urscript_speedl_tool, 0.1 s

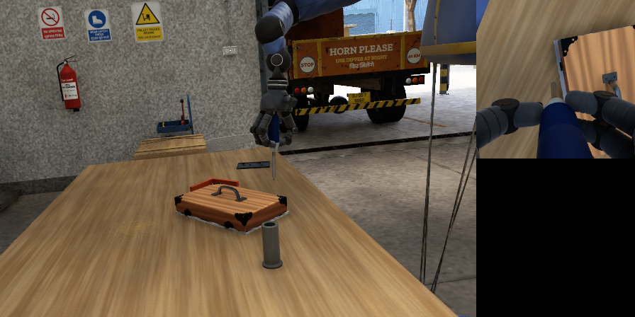R 94 267 1278, -11 99 -8, -85 -14 -52, 20, tips 0 -22 157, 15 18 159, -15 22 160. Base. Camera 1222, -2 23 97, 100 8 0

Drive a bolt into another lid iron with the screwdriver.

speedl(in_tool([0.156, 0.087, 0.028, 0.25, -0.07, -0.25]), a=5)
rq_move(247)
set_thumb([0.000, 0.000, 0.000])
set_index([0.000, 0.000, 0.000])
set_middle([0.000, 0.000, 0.000])
set_base([0.000, 0.000, 0.00])
